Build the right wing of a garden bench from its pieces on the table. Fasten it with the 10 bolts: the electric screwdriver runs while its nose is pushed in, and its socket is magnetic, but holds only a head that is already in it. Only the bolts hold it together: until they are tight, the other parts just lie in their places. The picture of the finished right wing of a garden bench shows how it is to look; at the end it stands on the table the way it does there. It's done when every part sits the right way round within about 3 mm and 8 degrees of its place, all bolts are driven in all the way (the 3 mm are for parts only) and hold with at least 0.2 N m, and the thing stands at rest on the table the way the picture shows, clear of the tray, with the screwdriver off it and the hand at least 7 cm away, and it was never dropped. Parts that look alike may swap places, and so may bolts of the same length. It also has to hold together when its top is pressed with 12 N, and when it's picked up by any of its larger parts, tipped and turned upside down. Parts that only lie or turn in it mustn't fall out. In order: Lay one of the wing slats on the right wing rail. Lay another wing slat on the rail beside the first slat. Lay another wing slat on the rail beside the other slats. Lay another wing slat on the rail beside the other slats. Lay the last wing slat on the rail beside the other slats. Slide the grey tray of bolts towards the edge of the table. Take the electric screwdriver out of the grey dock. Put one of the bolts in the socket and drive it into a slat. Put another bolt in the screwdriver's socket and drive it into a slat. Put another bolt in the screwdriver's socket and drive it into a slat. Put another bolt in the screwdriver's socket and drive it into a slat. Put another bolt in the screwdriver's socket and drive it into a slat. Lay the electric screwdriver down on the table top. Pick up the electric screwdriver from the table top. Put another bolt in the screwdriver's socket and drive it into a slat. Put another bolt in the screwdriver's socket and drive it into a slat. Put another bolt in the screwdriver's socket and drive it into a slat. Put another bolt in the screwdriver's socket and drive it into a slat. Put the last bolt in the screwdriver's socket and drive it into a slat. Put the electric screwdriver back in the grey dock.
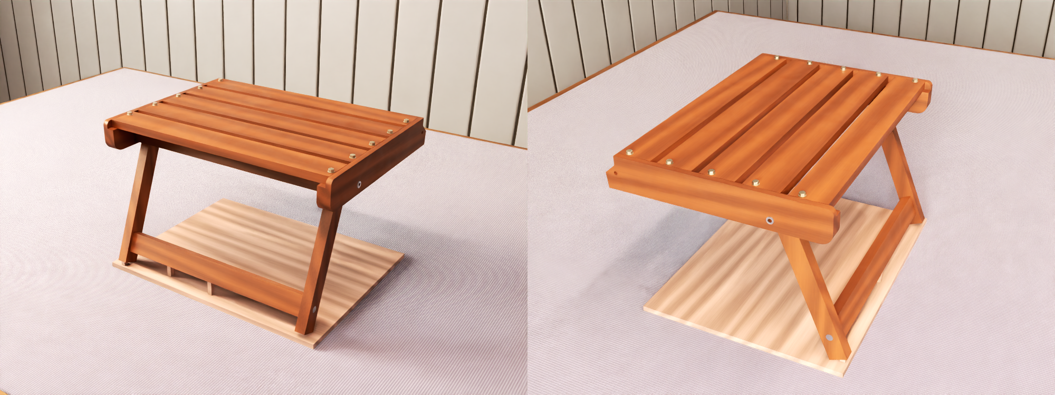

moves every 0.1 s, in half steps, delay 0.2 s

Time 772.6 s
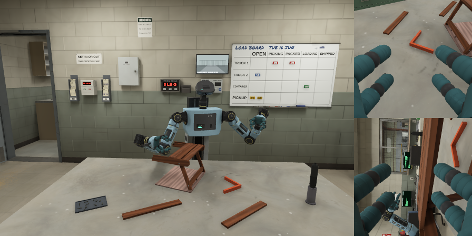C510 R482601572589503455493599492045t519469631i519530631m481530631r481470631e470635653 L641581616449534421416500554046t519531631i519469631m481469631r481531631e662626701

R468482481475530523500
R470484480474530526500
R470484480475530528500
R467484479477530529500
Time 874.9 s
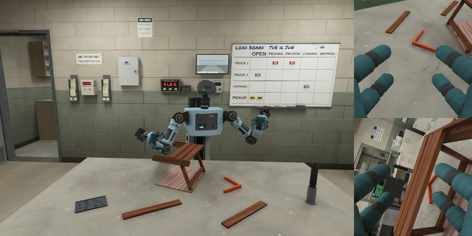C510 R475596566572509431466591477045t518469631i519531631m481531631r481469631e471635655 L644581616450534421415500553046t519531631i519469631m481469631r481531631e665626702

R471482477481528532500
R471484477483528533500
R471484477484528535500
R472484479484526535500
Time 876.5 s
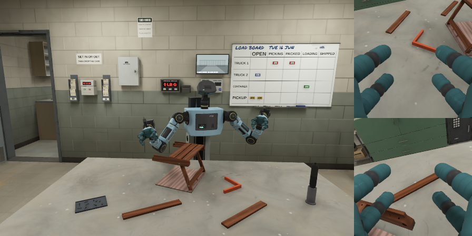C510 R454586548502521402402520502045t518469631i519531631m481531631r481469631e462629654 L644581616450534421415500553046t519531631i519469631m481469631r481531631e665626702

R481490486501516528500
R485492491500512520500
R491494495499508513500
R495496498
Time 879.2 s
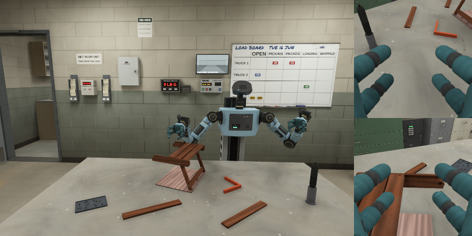C510 R497584570464521409407500537045t518469631i519531631m481531631r481469631e532626673 L703581596433534434430499571046t519531631i519469631m481469631r481531631e743626674

B504527489
B503517493
B501508497
hold
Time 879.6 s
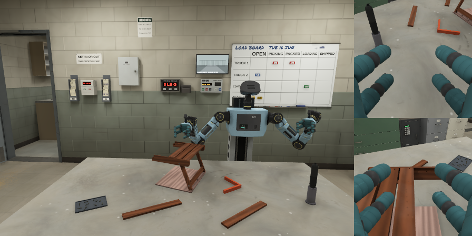C510 R505584573461521410408500540045t518469631i519531631m481531631r481469631e543626675 L712581591430534437433499574046t519531631i519469631m481469631r481531631e754626668

hold
hold
hold
hold
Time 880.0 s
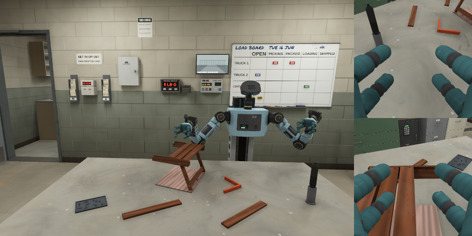C510 R504584574461521410408500540045t518469631i519531631m481531631r481469631e544626675 L711581592430534437433500574046t519531631i519469631m481469631r481531631e755626668

hold
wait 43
R501500502
R505506502
R507516501
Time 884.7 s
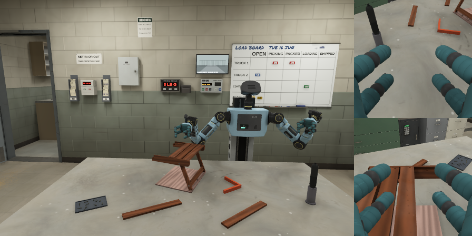C510 R504584573461521410408500540045t518469631i519531631m481531631r481469631e544626675 L711581591430534437433500574046t519531631i519469631m481469631r481531631e755626668

R511524500
R513528499
R513528501
R512524502
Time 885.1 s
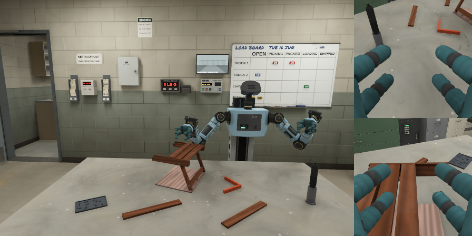C510 R506588573461521410408500540045t518469631i519531631m481531631r481469631e546628676 L711581591430534437433500574046t519531631i519469631m481469631r481531631e755626668

hold
R504506500
hold
hold
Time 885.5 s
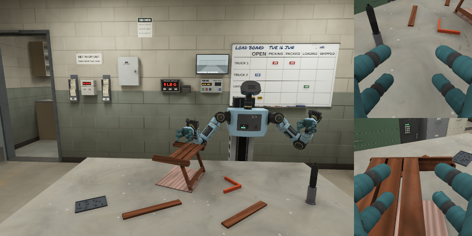C510 R507591573461521410408500540045t518469631i519531631m481531631r481469631e547630677 L711581591430534437433500574046t519531631i519469631m481469631r481531631e755626668

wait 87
R500498500
R500498494503500497500
R498498484508500492500t500501500i500498500m500498500r500502500
R498498468514498486500t500504500i500493499m500492499r500508499
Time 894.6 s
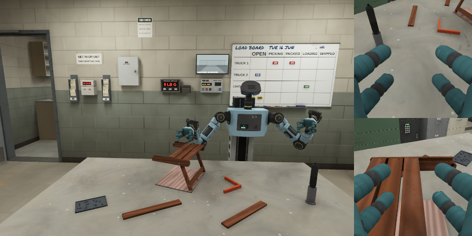C510 R507591573461521410408500540045t518469631i519531631m481531631r481469631e547630676 L711581591430534437433500574046t519531631i519469631m481469631r481531631e755626668

R495498452520496481500t500508499i500488498m500487497r500513497
R494500438524494475500t500512498i500483496m500482496r500518496
R492498430529492471500t500499501i500503501m500503501r500497501
R493498425533492469500t500496501i500507502m500508502r500492502
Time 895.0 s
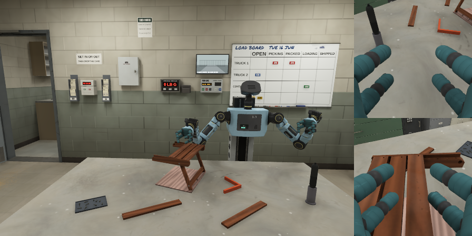C510 R507591565465534413408506539029t518476630i519521629m481520629r481480629e544623667 L711581591431534437433500574046t519531631i519469631m481469631r481531631e755626668

R492496423533492469500
R492496423533494469500
R492496423533496469500
R495498426532496472500
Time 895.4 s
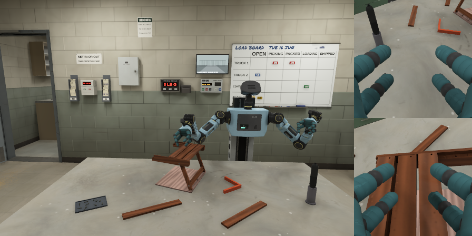C510 R505592551477556420408515537038t518472631i519527631m481527631r481473631e542607651 L711581591431534437433500574046t519531631i519469631m481469631r481531631e755626668

R497502436527496476500
R500508452520498481500
R502514469514498488500
R505520485508500494500
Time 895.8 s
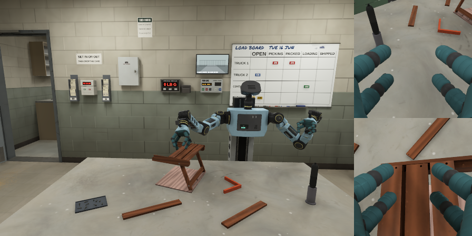C510 R504594539490571431410524538039t518472631i519528631m481528631r481472631e547584637 L711581591431534437433500574046t519531631i519469631m481469631r481531631e755626668

R505520496
R502518499
R500512500
R501506502
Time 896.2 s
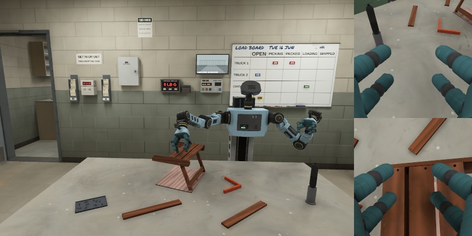C510 R504597537492574434411524539039t518472631i519528631m481528631r481472631e550577635 L711581591430534437433500574046t519531631i519469631m481469631r481531631e755626668

hold
hold
hold
hold
